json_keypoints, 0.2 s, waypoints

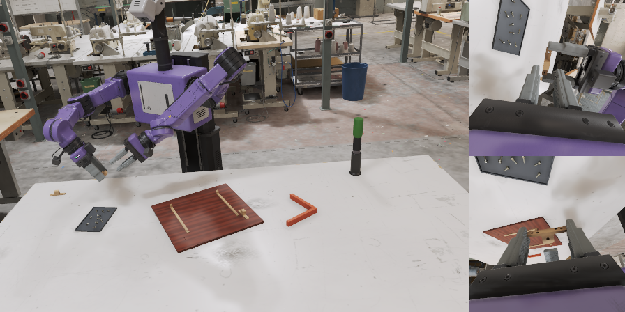R 552 88 915, -31 41 -86, -69 -72 -9, 61. L 509 130 942, 65 -57 -51, 31 -41 86, 26. Base. Camera 1343 1226 1562, -74 -51 -43, -54 84 -7
{"right": {"points": [589.9, 39.1, 1017.6, 580.0, 117.3, 918.6, 524.6, 59.3, 911.1]}, "left": {"points": [430.9, 198.3, 1002.6, 515.9, 121.0, 961.1, 501.7, 139.9, 922.0]}, "base": [0.0, 0.0, 0.000]}

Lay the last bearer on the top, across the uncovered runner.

{"right": {"points": [589.8, 39.2, 1017.7, 576.5, 113.8, 918.2, 527.9, 62.9, 911.6]}, "left": {"points": [442.3, 188.5, 992.5, 527.1, 110.6, 951.9, 513.1, 129.0, 912.6]}}
